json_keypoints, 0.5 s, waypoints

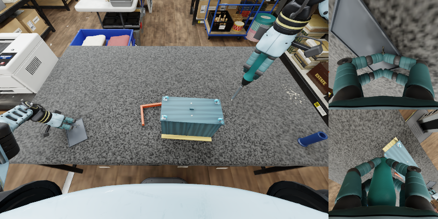R 454 -288 1157, 2 0 -100, -71 71 -1, 8, tips 21 -12 129, 19 13 129, -19 7 128, -19 -9 128. L 439 524 763, 10 -34 -93, 18 93 -32, 0, tips 19 6 109, 19 -7 109, -19 -6 109, -19 6 109. Base. Head 0 58. Camera 123 1 1455, 53 0 -85, 0 -100 0
{"right": {"points": [452.1, -287.8, 1277.4, 464.0, -297.7, 1157.6, 443.9, -277.6, 1157.3], "thumb": [21.0, -11.8, 128.5], "index": [18.6, 12.8, 128.9], "middle": [-18.6, 7.1, 127.8], "ring": [-18.6, -9.1, 128.4]}, "left": {"points": [426.4, 564.5, 875.5, 440.6, 532.9, 760.2, 436.9, 514.3, 766.5], "thumb": [18.6, 5.8, 108.7], "index": [18.6, -6.7, 109.2], "middle": [-18.6, -5.8, 108.8], "ring": [-18.6, 5.7, 108.7]}, "base": [0.0, 0.0, 0.000], "head": [0.001, 1.013]}

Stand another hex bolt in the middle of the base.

{"right": {"points": [451.9, -287.5, 1278.6, 460.8, -294.5, 1158.8, 446.7, -280.4, 1158.5], "thumb": [18.9, 9.7, 116.9], "index": [18.6, -20.9, 106.9], "middle": [-18.6, -20.6, 107.3], "ring": [-18.6, 20.6, 107.6]}, "left": {"points": [429.4, 563.7, 888.2, 443.5, 532.1, 772.8, 439.8, 513.5, 779.2], "thumb": [18.6, 2.0, 105.9], "index": [18.6, 0.3, 104.2], "middle": [-18.6, -0.4, 105.1], "ring": [-18.6, 0.3, 105.0]}, "base": [0.0, -0.1, 0.000]}
